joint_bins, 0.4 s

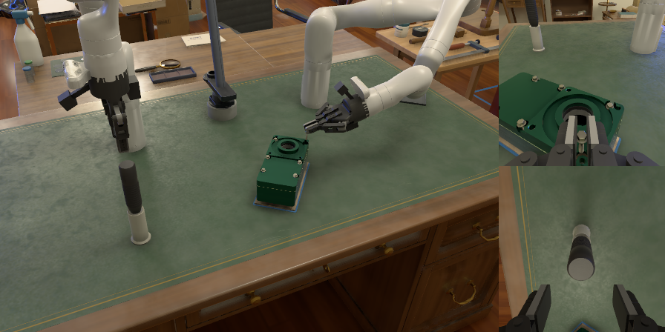R joints -15 16 -7 89 2 75 97, 475 -401 301, 0 0 -100, -100 0 0, 54. L joints -50 74 -60 116 -17 38 122, 389 124 142, -16 -93 -32, -99 17 0, 8. Camera 1319 -482 829, -73 32 -60, 40 91 0

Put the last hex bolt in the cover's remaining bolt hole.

128 128 128 128 128 128 128 162 130 137 133 125 132 126 131 20
